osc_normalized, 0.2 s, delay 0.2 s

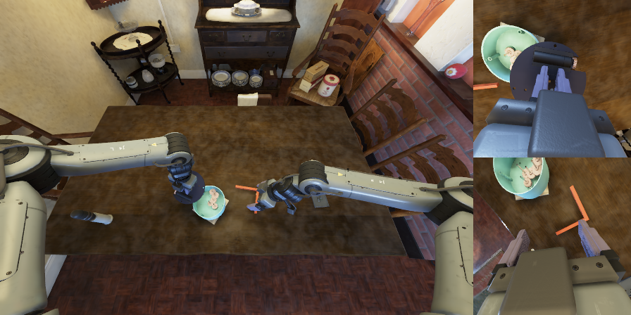R 394 -82 209, 10 43 -90, 88 -46 -12, 94. L 428 224 203, -13 17 -98, 38 92 11, 18. Base. Head 0 62. Camera 225 0 877, 47 0 -88, 0 -100 0

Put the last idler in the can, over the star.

[-0.073, 0.184, 0.040, 0.109, -0.081, 0.079, -0.99, -0.060, -0.162, -0.017, 0.022, 0.171, -0.056, 1.00, 0.000, 0.000, 0.000, 0.000, 0.000]
